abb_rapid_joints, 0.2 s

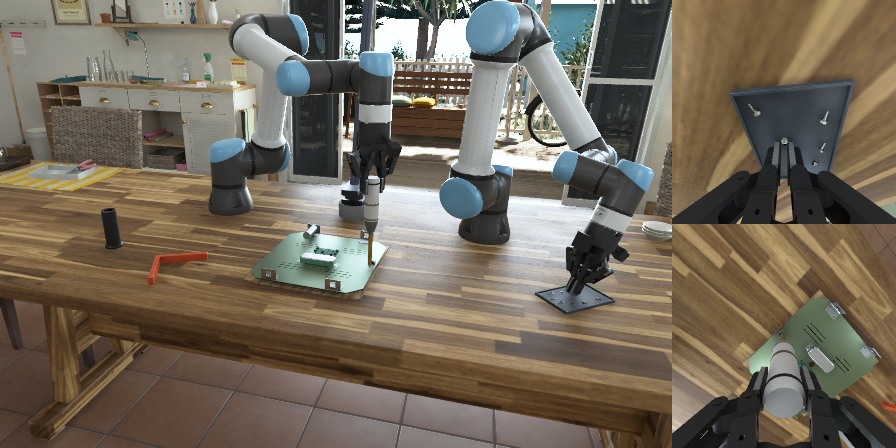R joints 47 21 82 103 90 4, 399 135 996, 2 0 -100, 68 -73 1, 35. L joints -64 4 138 131 73 -125, 383 623 790, 18 -29 -94, 85 52 0, 6. Camera 1522 347 1338, -90 -24 -37, -26 96 1
T_ROB_R: MoveAbsJ [46.8,20.8,81.8,103.3,90.3,3.8], vmax, fine, tool0;
T_ROB_R: g_MoveTo 35.4;
T_ROB_L: MoveAbsJ [-64.3,4.3,138.2,131.2,73.1,-124.7], vmax, fine, tool0;
T_ROB_L: g_MoveTo 6.5;

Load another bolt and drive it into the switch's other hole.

T_ROB_R: MoveAbsJ [46.8,20.8,82.1,103.7,90.3,3.8], vmax, fine, tool0;
T_ROB_R: g_MoveTo 22.9;
T_ROB_L: MoveAbsJ [-64.3,4.6,138.4,131.7,73.2,-124.6], vmax, fine, tool0;
T_ROB_L: g_MoveTo 8.2;
